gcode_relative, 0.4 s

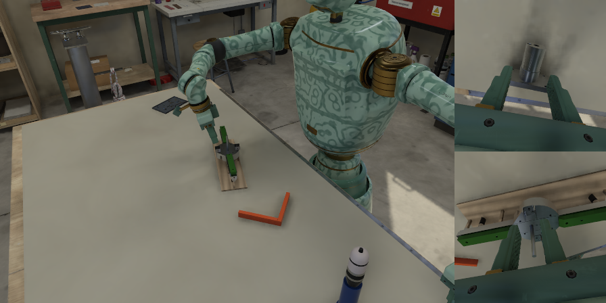R 523 -74 123, -25 9 -96, -31 -95 -1, 27. L 320 725 55, -11 1 -99, -3 -100 -1, 46. Base. Camera 910 883 779, -34 -75 -57, -89 44 -5

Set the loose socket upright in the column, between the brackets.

T2 G91 G1 X-2.8 Y0.1 Z-25.9 A0.0 B0.1 C-0.4 S46.3
